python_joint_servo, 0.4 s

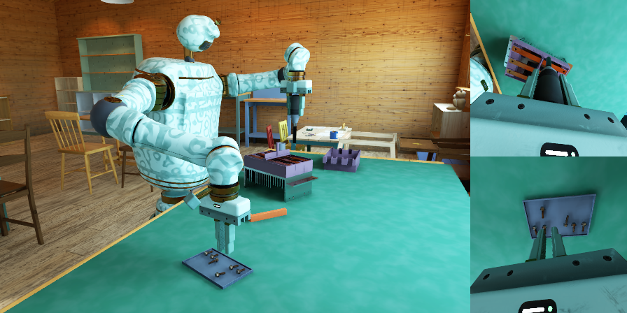R joints 79 72 -85 84 111 -88 141, 477 -502 63, 0 1 -100, -97 23 0, 12. L joints 106 36 -76 107 150 -134 18, 461 151 300, 0 0 -100, 97 -23 0, 37. Torso joints 275. Base. Camera 800 -1144 445, -41 88 -23, 91 41 -1
right.servo_j([1.384, 1.262, -1.487, 1.460, 1.942, -1.540, 2.456])
right.gripper.move(0.012)
left.servo_j([1.855, 0.636, -1.331, 1.861, 2.609, -2.334, 0.316])
left.gripper.move(0.037)
torso.move(0.275)
base.move(0.000, 0.000, 0.000)

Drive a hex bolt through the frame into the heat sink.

right.servo_j([1.360, 1.261, -1.493, 1.344, 1.950, -1.488, 2.592])
left.servo_j([1.840, 0.346, -1.313, 1.682, 2.571, -2.345, 0.265])
left.gripper.move(0.027)
